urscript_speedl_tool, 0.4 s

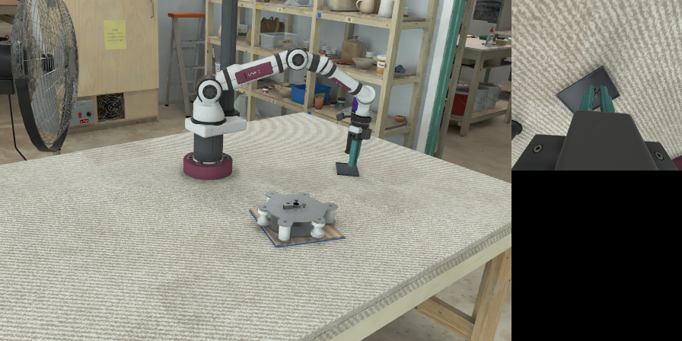R 383 621 1665, -7 100 -6, -67 -9 -74, 11. Camera 1419, 2 37 93, 100 -6 0

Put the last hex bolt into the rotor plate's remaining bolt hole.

speedl(in_tool([-0.003, -0.005, -0.001, -0.04, -0.08, 0.70]), a=5)
rq_move(233)
